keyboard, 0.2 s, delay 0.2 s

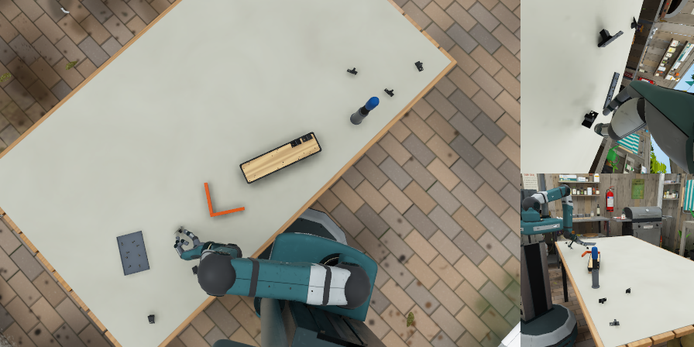R -279 1343 -84, -53 54 65, -75 6 -66, 11, tips 15 29 125, 15 65 126, 6 44 74. Base. Camera 1386, 1 99 11, 100 -1 0

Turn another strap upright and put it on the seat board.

> a4 f7 w3 e1 x1
